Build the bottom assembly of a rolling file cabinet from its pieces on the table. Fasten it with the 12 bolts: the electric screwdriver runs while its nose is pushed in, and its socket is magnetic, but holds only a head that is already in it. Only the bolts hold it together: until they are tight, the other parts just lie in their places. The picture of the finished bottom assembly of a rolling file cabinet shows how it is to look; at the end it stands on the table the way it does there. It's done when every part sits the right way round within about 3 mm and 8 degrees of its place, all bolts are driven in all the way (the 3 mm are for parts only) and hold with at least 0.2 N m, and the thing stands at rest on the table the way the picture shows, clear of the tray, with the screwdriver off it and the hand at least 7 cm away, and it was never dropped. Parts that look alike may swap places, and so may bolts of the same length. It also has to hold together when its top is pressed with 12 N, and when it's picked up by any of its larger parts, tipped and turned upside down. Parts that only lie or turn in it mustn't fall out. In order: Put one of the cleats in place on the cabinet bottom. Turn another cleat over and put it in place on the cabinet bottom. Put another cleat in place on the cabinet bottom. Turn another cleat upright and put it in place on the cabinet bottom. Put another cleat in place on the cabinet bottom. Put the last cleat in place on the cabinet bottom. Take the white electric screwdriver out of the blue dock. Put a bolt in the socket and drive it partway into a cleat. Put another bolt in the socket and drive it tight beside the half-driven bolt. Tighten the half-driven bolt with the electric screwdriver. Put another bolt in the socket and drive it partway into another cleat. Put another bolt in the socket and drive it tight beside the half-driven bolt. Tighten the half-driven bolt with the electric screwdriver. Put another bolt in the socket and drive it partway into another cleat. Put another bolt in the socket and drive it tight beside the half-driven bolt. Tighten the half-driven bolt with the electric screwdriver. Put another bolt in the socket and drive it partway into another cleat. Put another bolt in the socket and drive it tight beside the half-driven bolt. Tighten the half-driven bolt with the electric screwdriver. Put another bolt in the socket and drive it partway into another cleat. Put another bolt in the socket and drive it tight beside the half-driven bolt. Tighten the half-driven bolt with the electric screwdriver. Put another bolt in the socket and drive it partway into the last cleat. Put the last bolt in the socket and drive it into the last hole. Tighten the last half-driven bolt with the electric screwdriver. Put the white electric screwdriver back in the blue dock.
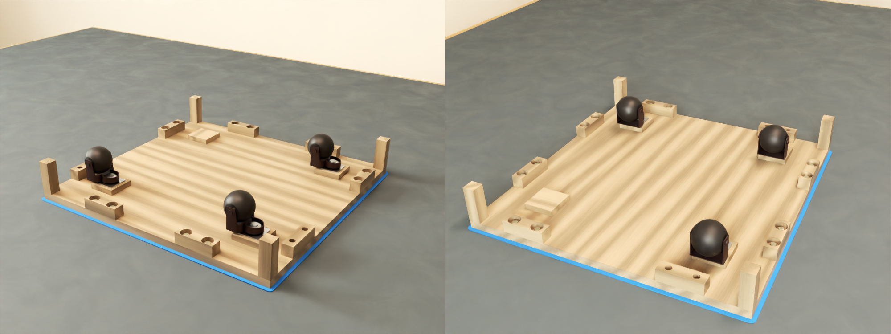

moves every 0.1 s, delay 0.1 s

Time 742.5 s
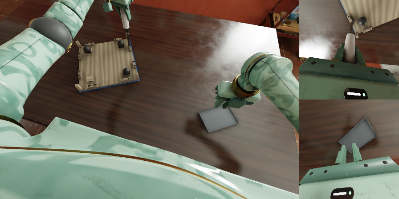C564 R565614303500600500598500480020e608577248 L467593408514595528411500545030e431556328

hold
hold
hold
hold
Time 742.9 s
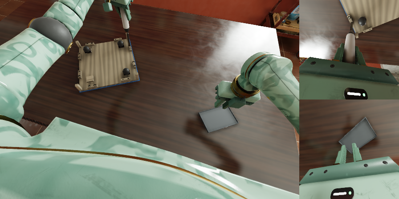C564 R565614303500600500598500480020e608577248 L467593408514595528411500545030e431556328

hold
hold
hold
L500499499
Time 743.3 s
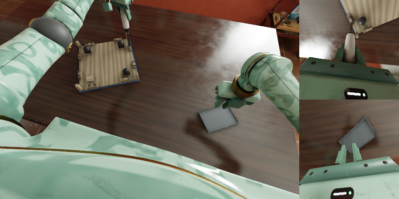C564 R565614303500600500598500480020e608577248 L467593408514595528411500545030e431556328

L500500500
L500501500
L500500500
L500500500
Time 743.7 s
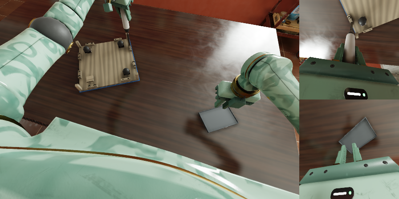C564 R565614303500600500598500480020e608577248 L467593408514595528411500545030e431556328

L500500499
L500500499
L500500500
L500500501
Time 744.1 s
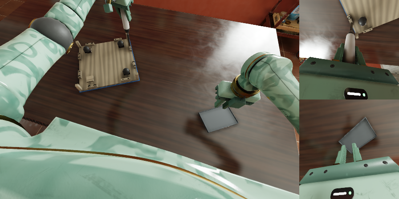C564 R565614303500600500598500480020e608577248 L467594408514595528411500545030e431556328

L498499501
L498500499
L498500498
L499500497
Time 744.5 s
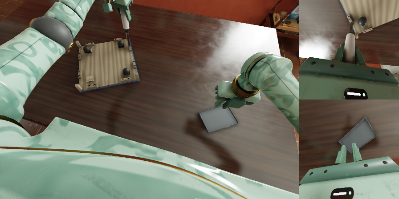C564 R565614303500600500598500480020e608577248 L467594408515595528411501545030e431555328

L500500497
L501500498
L501500499
L501500500
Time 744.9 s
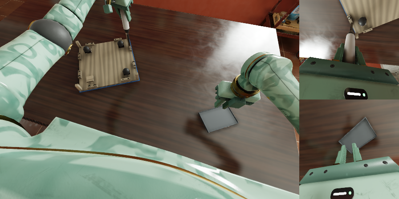C564 R565614303500600500598500480020e608577248 L467594408515595529411500545030e430557327

L500500501
hold
L499501500
hold
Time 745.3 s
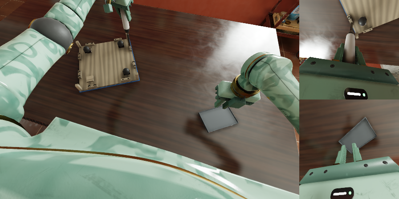C564 R565614303500600500598500480020e608577248 L467594408515595528411500545030e431556328

L499501499
hold
L500501499
hold
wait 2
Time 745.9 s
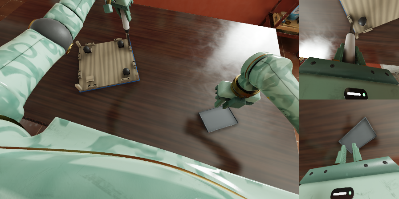C564 R565614303500600500598500480020e608577248 L467594408514595528411500545030e431556328

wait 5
L499502499
L499503499
L499504498
L499504498
L499505499
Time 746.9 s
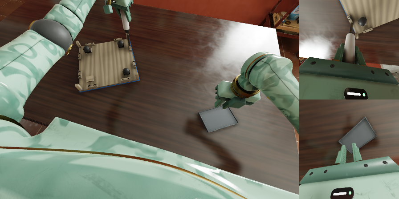C564 R565614303500600500598500480020e608577248 L467594408515595529411500545030e430557327

L499504499
hold
hold
L499504500
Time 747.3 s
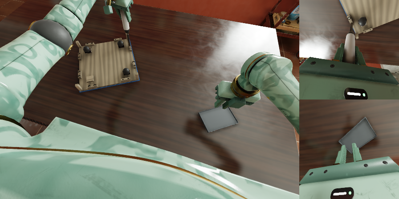C564 R565614303500600500598500480020e608577248 L467594408515595529411500545030e430557327

hold
hold
hold
L499503499
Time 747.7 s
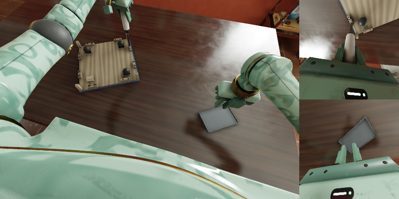C564 R565614303500600500598500480020e608577248 L467595408515595529411500545030e430557328

L500500499
L500499499
L500499499
hold
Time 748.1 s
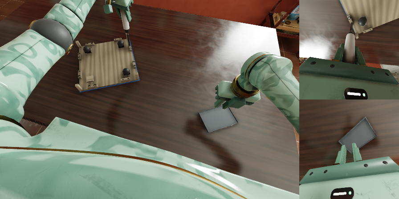C564 R565614303500600500598500480020e608577248 L467594408514595529411500545030e430556327

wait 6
L500501499
L500502499
L500503499
L499504499
L499504499
hold
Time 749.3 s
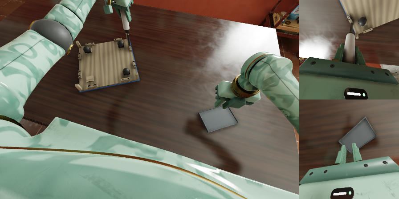C564 R565614303500600500598500480020e608577248 L467594408515595529411500545030e430557327

L500504499
hold
hold
hold
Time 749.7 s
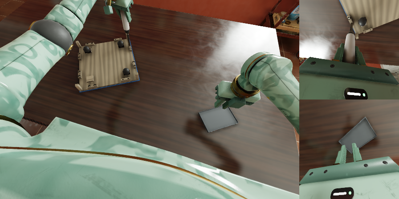C564 R565614303500600500598500480020e608577248 L467595408515595529411500545030e430557327

L500504500
hold
hold
L500504499
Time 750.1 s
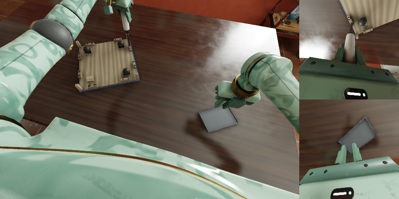C564 R565614303500600500598500480020e608577248 L467595408515595528411500545030e431557328

hold
hold
hold
hold
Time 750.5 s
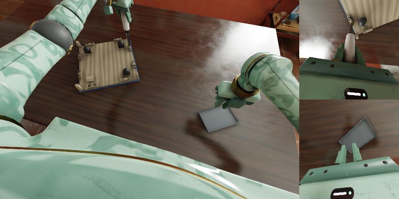C564 R565614303500600500598500480020e608577248 L467595408514595529411500545030e431557327

hold
hold
hold
hold
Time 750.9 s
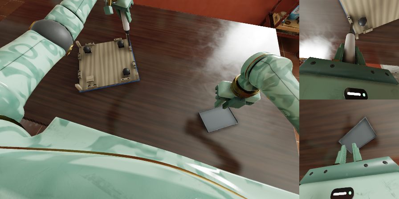C564 R565614303500600500598500480020e608577248 L467595408514595529411500545030e431557327

L499504499
hold
hold
hold
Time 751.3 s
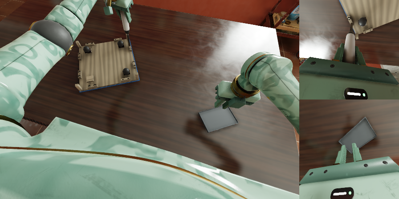C564 R565614303500600500598500480020e608577248 L467595408515595529411500545030e430557327

hold
L500504499
hold
hold
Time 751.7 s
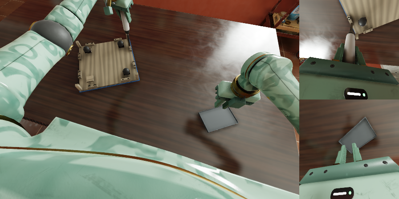C564 R565614303500600500598500480020e608577248 L467595408515595529411500545030e430557327

hold
hold
L500504498
hold
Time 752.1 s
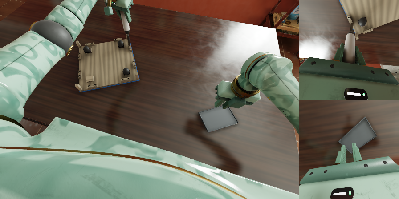C564 R565614303500600500598500480020e608577248 L467595408515595529411500545030e430557327

hold
hold
hold
hold
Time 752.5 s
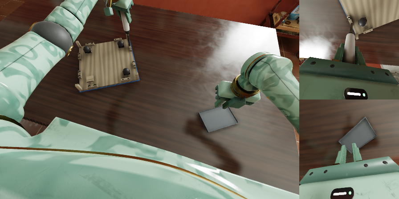C564 R565614303500600500598500480020e608577248 L467596408514595529411500545030e430558327

hold
L499504500
hold
hold
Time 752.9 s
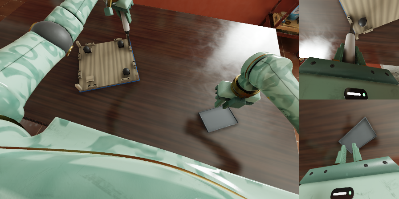C564 R565614303500600500598500480020e608577248 L467596408515595529411500545030e430558327

hold
hold
L500504499
hold
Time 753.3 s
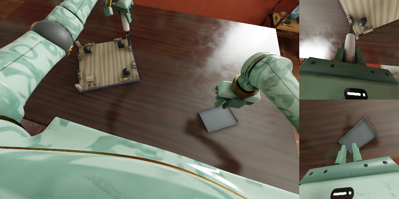C564 R565614303500600500598500480020e608577248 L467596408515595529411500545030e430557327

L500504499
L500504499
hold
hold
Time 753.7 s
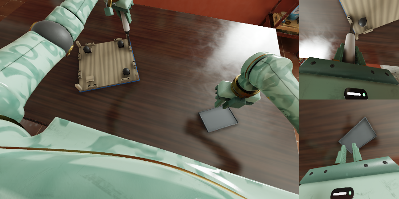C564 R565614303500600500598500480020e608577248 L467596408514595529411500545030e430557327

hold
hold
hold
hold
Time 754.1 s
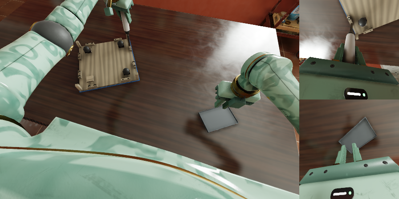C564 R565614303500600500598500480020e608577248 L467596408515595529411500545030e430557327

hold
hold
hold
hold
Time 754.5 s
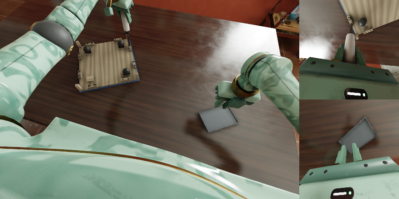C564 R565614303500600500598500480020e608577248 L467596408515595529411500545030e430557327

hold
hold
L500500499
L500494499
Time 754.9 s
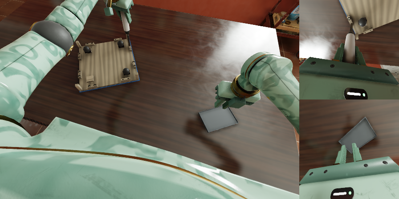C564 R565614303500600500598500480020e608577248 L467596408515595529411500545030e430557327

L500489497
L501485493
L503485487
L504493483
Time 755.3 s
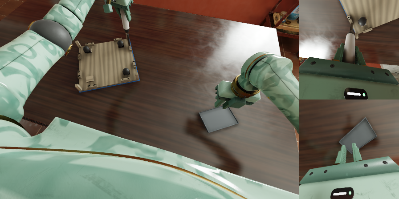C564 R565614303500600500598500480020e608577248 L467593407514595528411500545030e430557327

L504501486
L503505492
L501505496
hold
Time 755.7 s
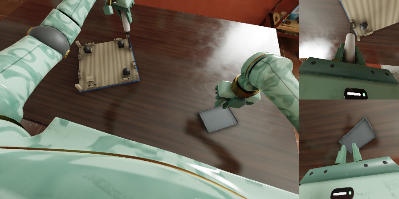C564 R565614303500600500598500480020e608577248 L469592402514595528411500545030e427560325

L499501500
L499501500
L500502499
L500503499
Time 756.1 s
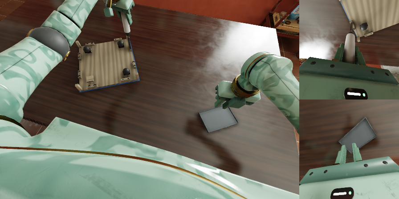C564 R565614303500600500598500480020e608577248 L469594402514595528411500545030e427561325

L500504499
L500505499
hold
L500504500
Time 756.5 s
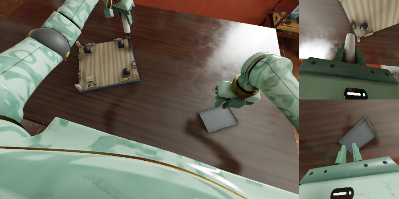C564 R565614303500600500598500480020e608577248 L469594402514595528411500545030e426561325

L499504500
L499504500
hold
L500502499
